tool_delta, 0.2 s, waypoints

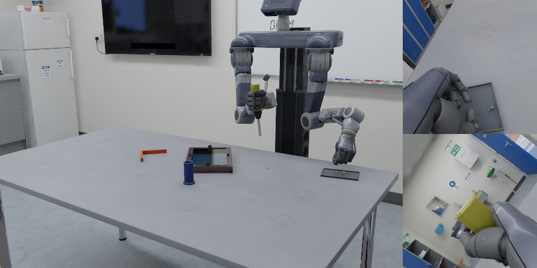R 234 263 1625, 23 -14 -96, -97 -7 -23, 0, tips 36 64 103, 20 35 71, 5 34 71, -9 29 68, -20 28 66. L 548 563 1667, -33 94 8, 18 -2 98, 2, tips 18 -35 106, 19 -59 108, 6 -44 74, -10 -40 66, -21 -39 59. Base. Camera 602, -1 24 97, 100 2 0

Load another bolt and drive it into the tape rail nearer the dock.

R500500500500499500500t497510494i502509482m499511485r499514484l499513479 L466498486493500507499t500500500i500501500m500500500r500500500l500501499 B500500500
